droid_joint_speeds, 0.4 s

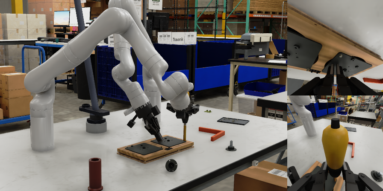R joints 23 55 4 79 -65 78 -45, 463 102 914, -43 76 -49, 87 50 0, 31. L joints 77 44 20 109 31 33 63, 392 18 813, 44 25 -87, -49 87 0, 5. Camera 1469 -1156 1275, -69 70 -18, 71 71 1

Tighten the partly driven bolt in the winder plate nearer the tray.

[-0.01, 0.02, 0.00, 0.00, 0.00, 0.00, 0.02, 1.00, 0.00, 0.00, 0.00, 0.00, 0.00, 0.00, 0.00, 0.92]
